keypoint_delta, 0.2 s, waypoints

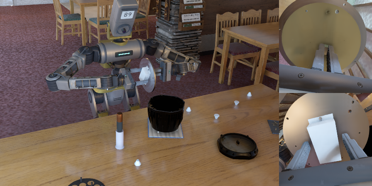R 34 681 1621, 90 0 43, 37 50 -78, 72. L 74 674 1639, -90 0 -43, -2 -100 3, 8. Base. Camera 991, 1 44 90, 100 -2 0

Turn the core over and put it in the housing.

R494501497499498499499498500 L511499505501507500500492501 B500500500
